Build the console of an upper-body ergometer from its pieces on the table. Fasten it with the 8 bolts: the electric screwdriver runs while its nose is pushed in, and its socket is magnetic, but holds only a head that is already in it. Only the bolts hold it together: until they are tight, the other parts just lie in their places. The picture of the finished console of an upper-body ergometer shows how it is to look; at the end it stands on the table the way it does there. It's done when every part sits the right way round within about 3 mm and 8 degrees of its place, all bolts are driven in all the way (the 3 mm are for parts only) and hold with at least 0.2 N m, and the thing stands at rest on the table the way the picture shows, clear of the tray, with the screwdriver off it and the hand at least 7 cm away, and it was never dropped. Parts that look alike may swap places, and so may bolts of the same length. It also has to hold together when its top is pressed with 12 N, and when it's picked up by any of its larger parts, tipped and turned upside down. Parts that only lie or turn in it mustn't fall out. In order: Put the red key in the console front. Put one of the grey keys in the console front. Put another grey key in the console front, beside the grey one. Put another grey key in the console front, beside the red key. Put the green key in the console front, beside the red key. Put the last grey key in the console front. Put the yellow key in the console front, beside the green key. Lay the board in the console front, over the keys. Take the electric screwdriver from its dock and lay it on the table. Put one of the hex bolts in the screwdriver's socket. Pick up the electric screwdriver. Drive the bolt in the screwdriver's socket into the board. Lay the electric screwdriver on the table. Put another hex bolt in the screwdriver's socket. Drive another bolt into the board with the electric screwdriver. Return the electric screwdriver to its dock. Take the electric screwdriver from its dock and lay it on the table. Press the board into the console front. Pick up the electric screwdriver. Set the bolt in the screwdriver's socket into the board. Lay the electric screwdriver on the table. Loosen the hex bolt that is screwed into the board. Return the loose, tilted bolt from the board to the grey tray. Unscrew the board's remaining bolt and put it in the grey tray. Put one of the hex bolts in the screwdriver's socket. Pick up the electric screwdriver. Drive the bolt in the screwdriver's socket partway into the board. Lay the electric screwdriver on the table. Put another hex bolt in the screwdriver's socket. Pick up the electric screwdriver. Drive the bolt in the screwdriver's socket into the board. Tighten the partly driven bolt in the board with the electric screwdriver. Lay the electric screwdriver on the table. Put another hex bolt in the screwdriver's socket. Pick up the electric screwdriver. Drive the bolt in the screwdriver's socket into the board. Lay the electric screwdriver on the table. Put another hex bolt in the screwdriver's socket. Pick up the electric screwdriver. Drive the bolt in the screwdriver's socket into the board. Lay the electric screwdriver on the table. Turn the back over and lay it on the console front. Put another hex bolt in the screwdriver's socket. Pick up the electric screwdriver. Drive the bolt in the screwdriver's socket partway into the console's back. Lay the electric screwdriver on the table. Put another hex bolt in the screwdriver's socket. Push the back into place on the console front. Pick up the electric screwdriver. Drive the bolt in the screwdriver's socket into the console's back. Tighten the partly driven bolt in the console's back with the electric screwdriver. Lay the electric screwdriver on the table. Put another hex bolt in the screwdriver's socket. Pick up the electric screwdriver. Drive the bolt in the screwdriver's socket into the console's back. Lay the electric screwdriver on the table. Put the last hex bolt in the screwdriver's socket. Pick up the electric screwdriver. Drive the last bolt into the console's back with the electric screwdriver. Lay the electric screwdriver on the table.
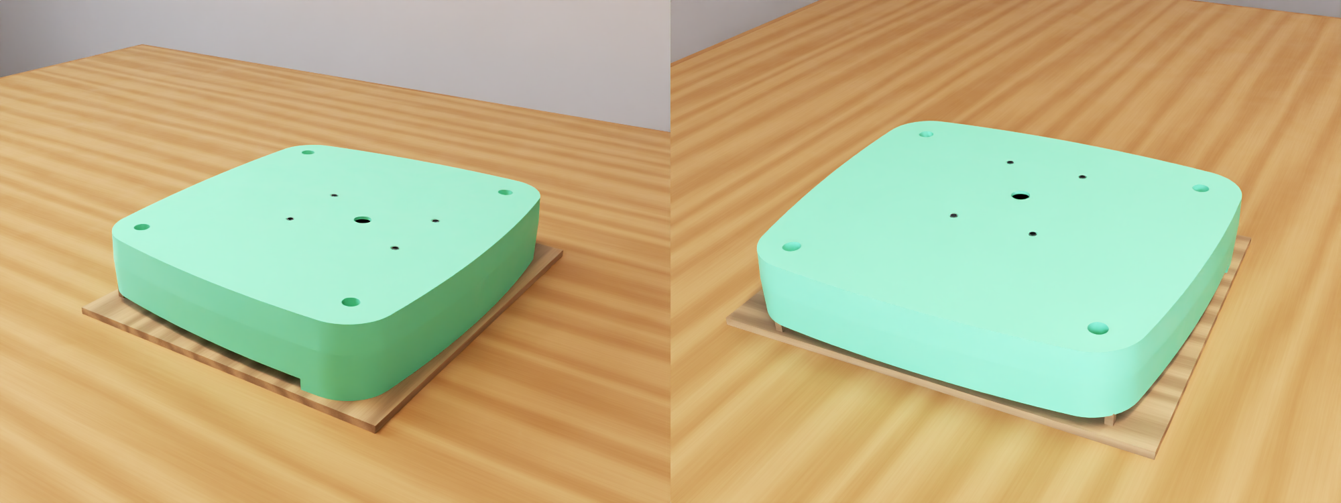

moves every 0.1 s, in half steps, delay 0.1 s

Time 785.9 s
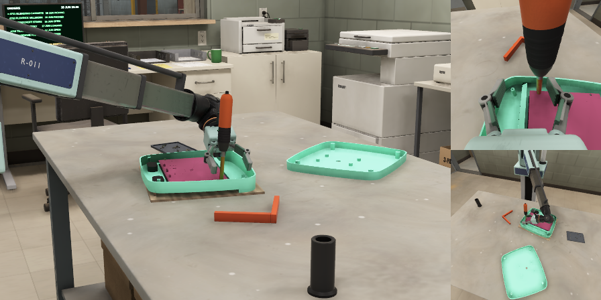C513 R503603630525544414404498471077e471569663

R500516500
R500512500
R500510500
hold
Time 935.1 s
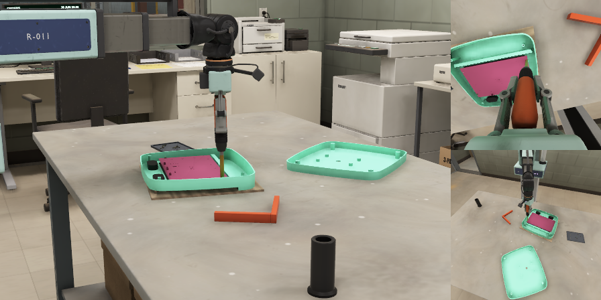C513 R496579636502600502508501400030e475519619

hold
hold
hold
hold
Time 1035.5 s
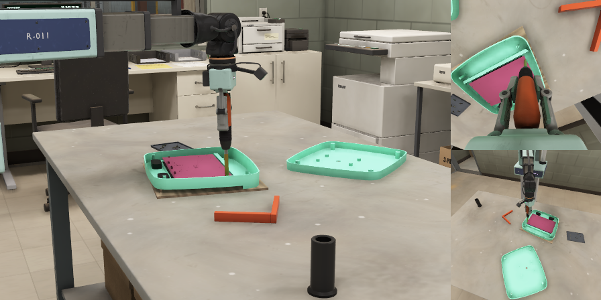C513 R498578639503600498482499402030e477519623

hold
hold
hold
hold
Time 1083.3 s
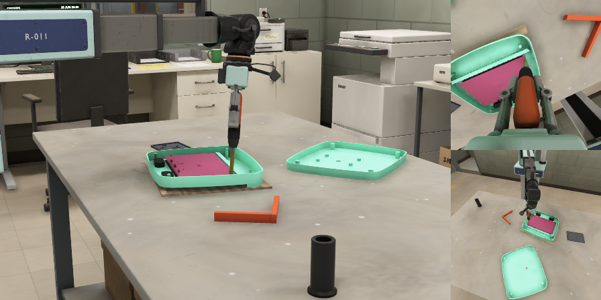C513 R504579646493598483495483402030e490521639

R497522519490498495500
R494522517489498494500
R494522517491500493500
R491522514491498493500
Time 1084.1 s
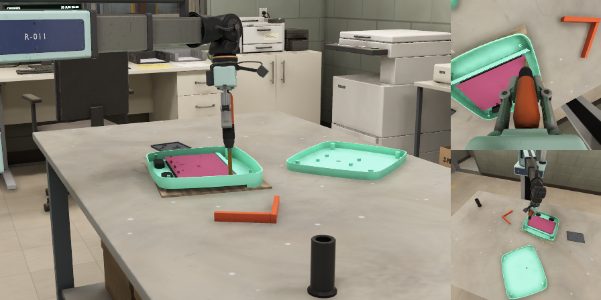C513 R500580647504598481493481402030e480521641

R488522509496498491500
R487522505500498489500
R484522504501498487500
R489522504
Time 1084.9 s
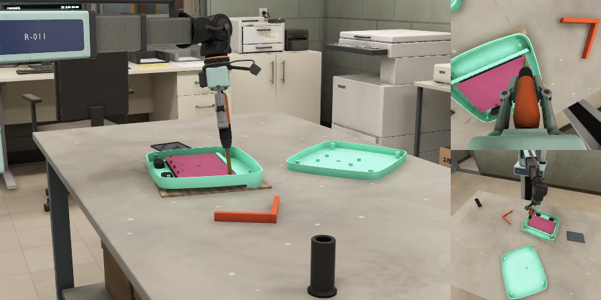C513 R498580647509598481493482402030e474521639

R514522514494500511500
R516522513492500514500
R516522513494500513500
R518522512494500513500
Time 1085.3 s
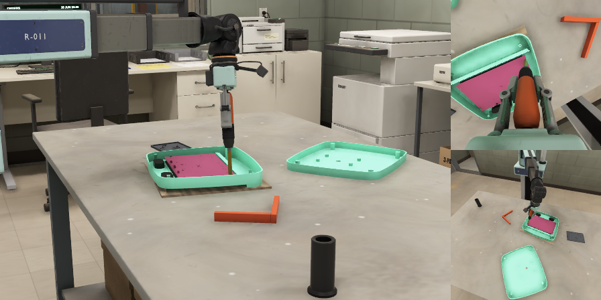C513 R500580647503598481494481402030e480521641

R520522512495500515500
R521524511495502515500
R521524509496502517500
R519524510
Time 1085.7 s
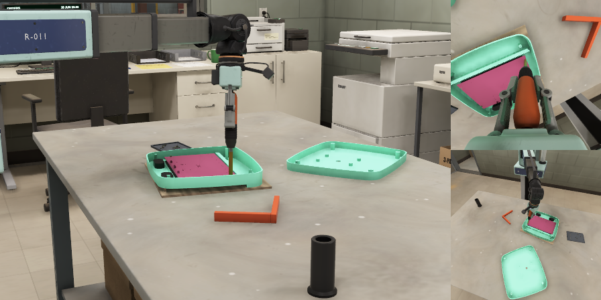C513 R502579647498598482494482402030e485521641

R517524511494500511500
hold
hold
R510522513
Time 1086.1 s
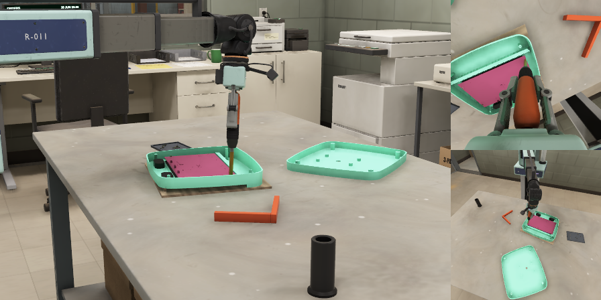C513 R503579647494598483495482402030e488521640

hold
hold
hold
R509522512
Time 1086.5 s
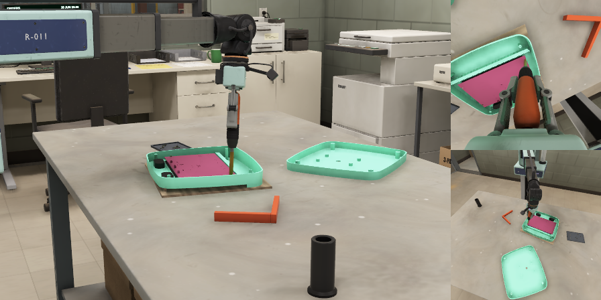C513 R503580647495598482495482402030e488521640

R509522512493500505500
R509522512
hold
hold
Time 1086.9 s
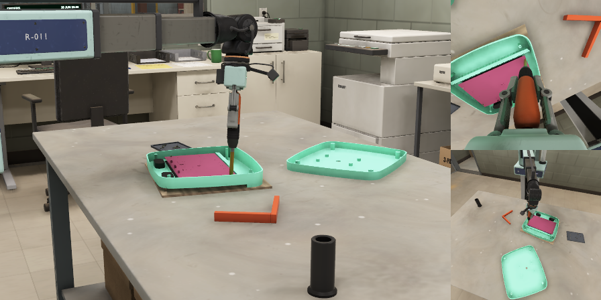C513 R503579647494598483494482402030e489521640

hold
hold
hold
hold
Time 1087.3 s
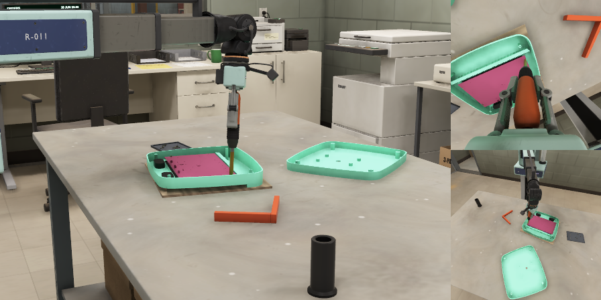C513 R503579647494598483495482402030e488521640

hold
hold
hold
hold
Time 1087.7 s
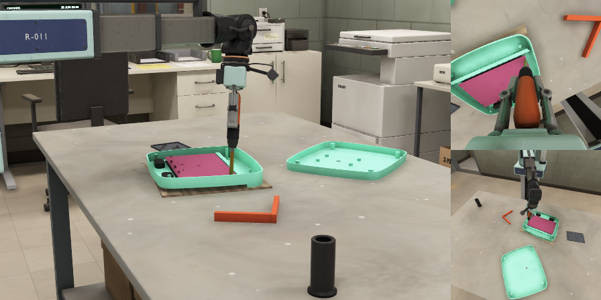C513 R503579647494598483494482402030e488521640

hold
hold
hold
hold
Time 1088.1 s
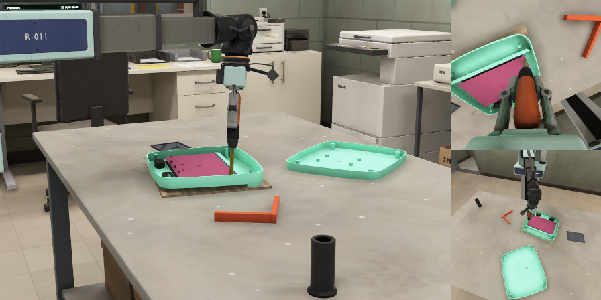C513 R503579647494598483494482402030e488521640

hold
hold
hold
hold
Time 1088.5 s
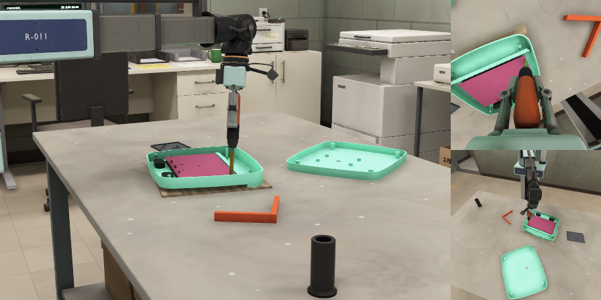C513 R503579647494598483495482402029e488521640

hold
hold
hold
hold
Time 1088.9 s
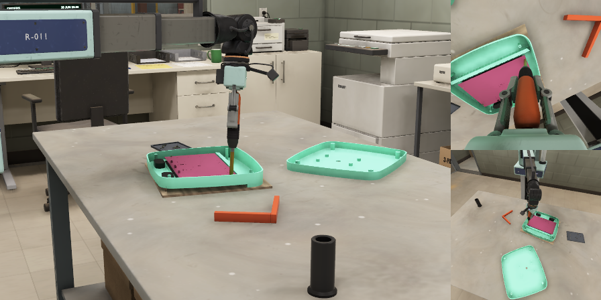C513 R503579647494598483495482402030e488521640

hold
hold
hold
hold
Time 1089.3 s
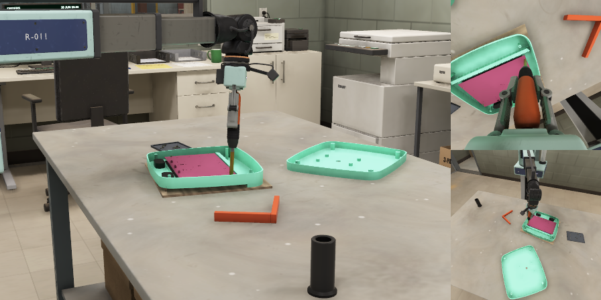C513 R503579647494598483494482402030e488521640

hold
hold
hold
hold
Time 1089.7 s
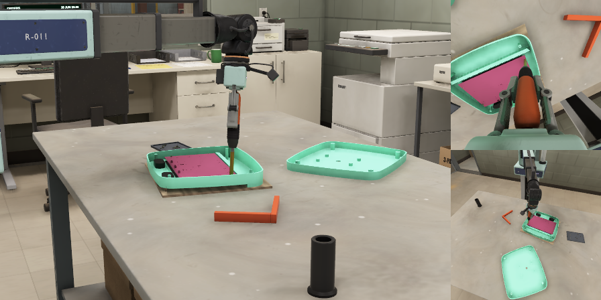C513 R503579647494598483495482402030e488521640

R507518508
R507516506495500504500
R504512505499500503500
R503512503500500500500
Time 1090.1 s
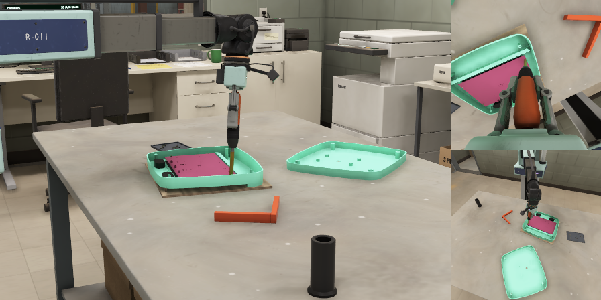C513 R503579647494598483494483402030e488521640

R503512501502498499500
R503512501502498499500
R504512499506500500500
R503510497508500499500
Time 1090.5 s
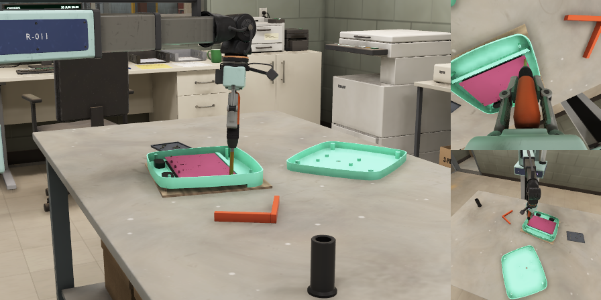C513 R503579646495599485495485401030e487520638

R502510495510500498500
R500510496509500494500
R499510496510500494500
R500512496511500496500
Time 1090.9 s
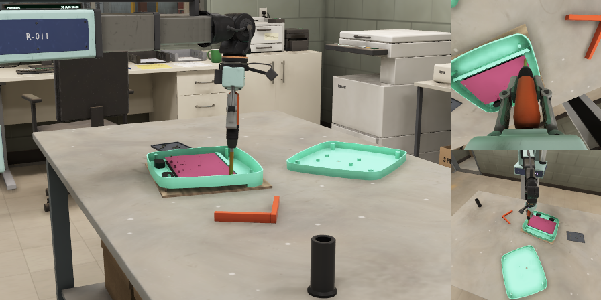C513 R502579645496599489495489401030e486520635

R500510496513500495500
R502510493515500494500
R502510493515500494500
R503510497511500496500
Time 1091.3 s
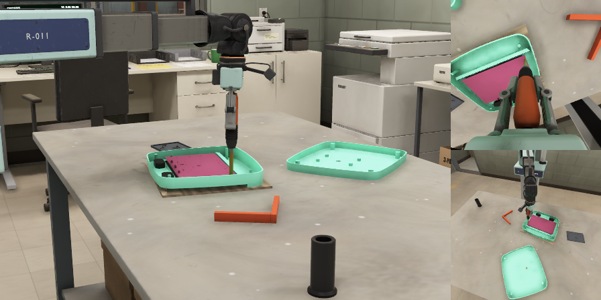C513 R502579643498600494494494400030e485519631

R504510500509500496500
R505510502507500497500
hold
hold
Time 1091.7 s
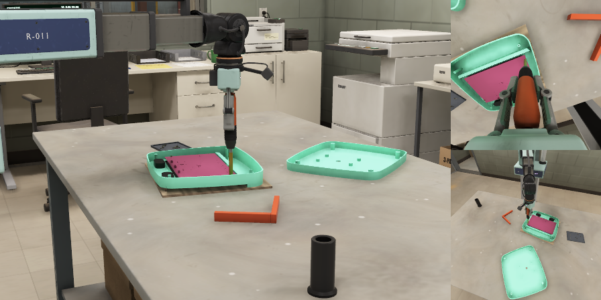C513 R501579642500600498494498400030e482519627

hold
R509510507
hold
hold
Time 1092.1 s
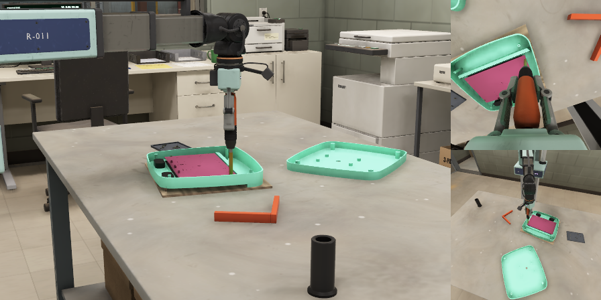C513 R501579642500600498494498400030e482519627

hold
hold
R509508507
hold
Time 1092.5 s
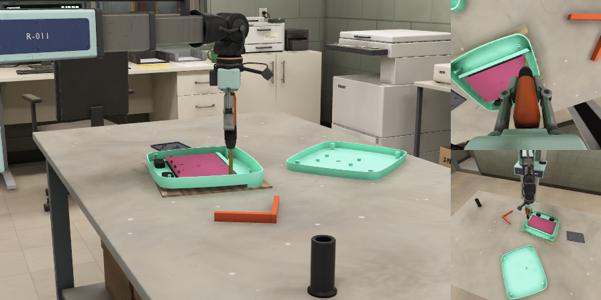C513 R501579642500600499494499400030e482519626

hold
hold
R507510506504500499500
R507508506
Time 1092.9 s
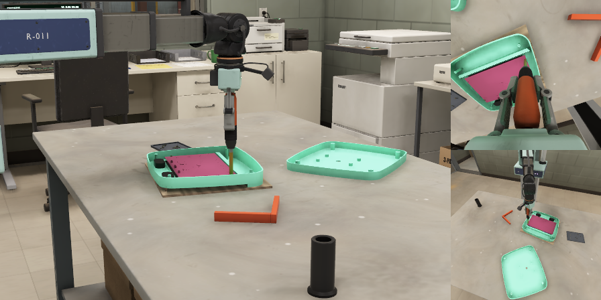C513 R501579642500600498494498400030e482519626

hold
hold
hold
hold
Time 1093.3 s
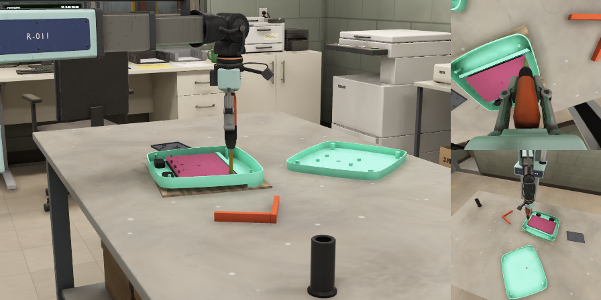C513 R501579642500600499494499400030e482519626

hold
hold
hold
hold
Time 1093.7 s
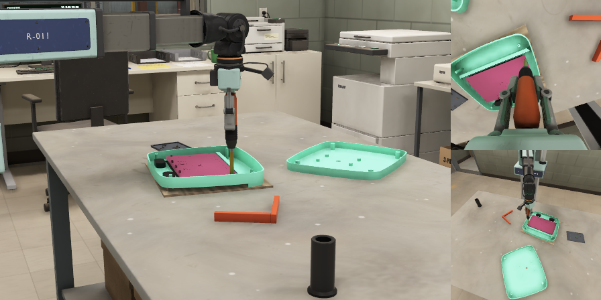C513 R502579643500600500494500400030e482519626

R503510503
hold
hold
hold
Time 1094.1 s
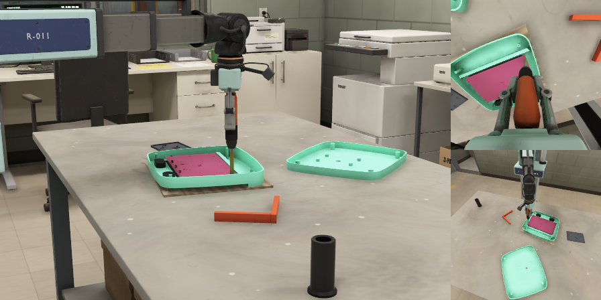C513 R502579643500600499494499400030e482519626

hold
hold
hold
hold
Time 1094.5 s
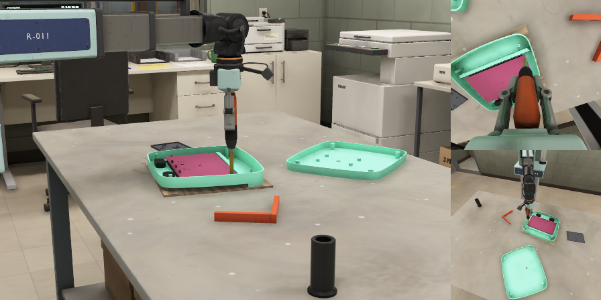C513 R501579642501600500494500400029e482519626

hold
hold
hold
hold
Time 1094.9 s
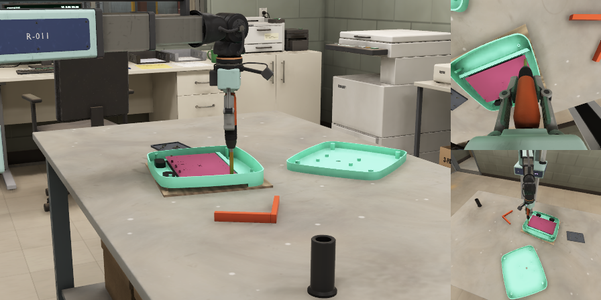C513 R501579643500600499494499400030e482519626

hold
hold
hold
hold
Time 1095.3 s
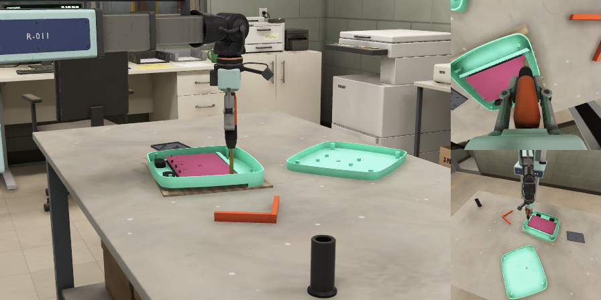C513 R501579643500600500494500400030e482519626

hold
hold
hold
hold
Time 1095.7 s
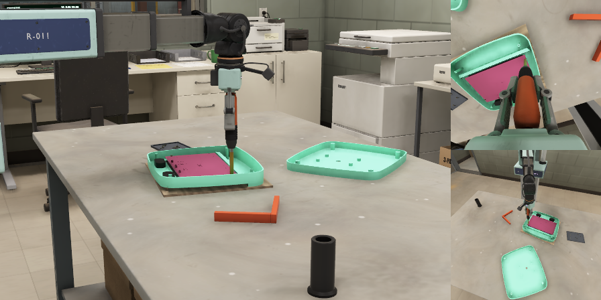C513 R501579643500600499494499400030e482519626

hold
hold
hold
hold
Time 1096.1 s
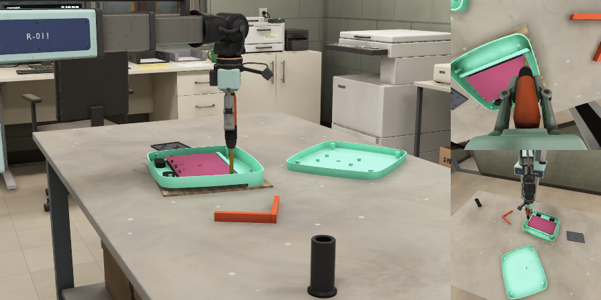C513 R501579643501600500494500400029e482519626

hold
hold
hold
hold
